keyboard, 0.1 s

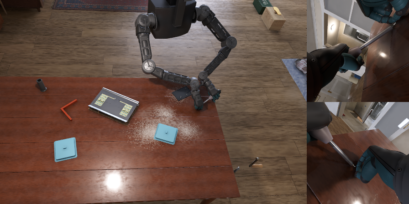R 458 1424 1019, 1 100 0, 43 -1 -90, 0, tips 17 41 106, 20 50 107, 6 45 62, -10 43 56. L 616 1395 1078, 59 73 -34, -13 50 86, 0, tips 36 -63 103, 20 -35 70, 5 -33 70, -9 -31 65. Base. Camera 1419, 6 80 59, 100 -8 0

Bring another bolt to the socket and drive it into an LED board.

-
